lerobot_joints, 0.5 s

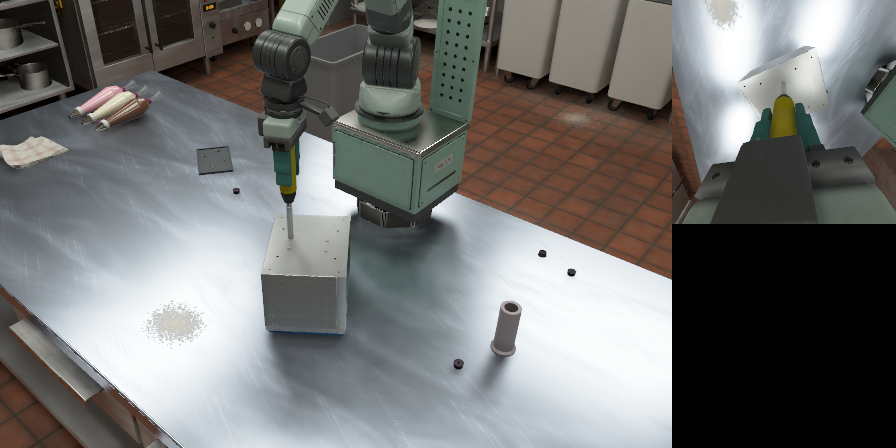R joints -25 21 -17 111 8 50 68, 423 53 303, 0 0 -100, -90 -43 0, 32. Camera 1136 790 892, -62 -54 -57, -66 75 0
{"j1.pos": -24.9, "j2.pos": 20.9, "j3.pos": -17.0, "j4.pos": 110.7, "j5.pos": 8.1, "j6.pos": 49.6, "j7.pos": 68.0, "grip.pos": 34}

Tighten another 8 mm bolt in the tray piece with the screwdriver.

{"j1.pos": -24.9, "j2.pos": 21.2, "j3.pos": -17.0, "j4.pos": 111.0, "j5.pos": 8.2, "j6.pos": 48.9, "j7.pos": 68.0, "grip.pos": 0}
